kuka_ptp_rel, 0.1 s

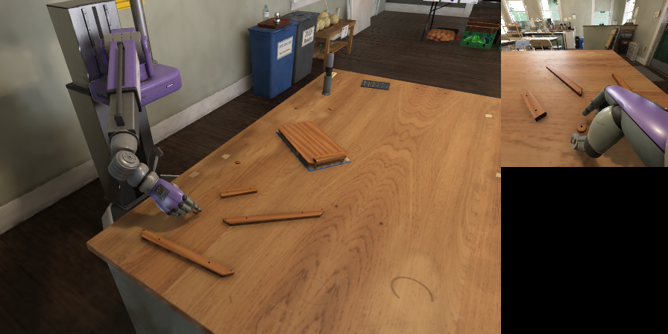R joints 42 76 166 53 -62 -33, 661 -321 29, 17 59 -79, 96 -28 0, 20, tips 15 20 122, 15 74 123, 7 37 87, -9 31 78, -18 32 70. Torso joints 595. Base. Camera 1244 -839 698, -47 67 -58, 83 56 -2

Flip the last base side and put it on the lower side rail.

PTP_REL {A1 0.01, A2 -0.27, A3 1.6, A4 0.12, A5 0.15, A6 -0.25}
GRIP(20.7)
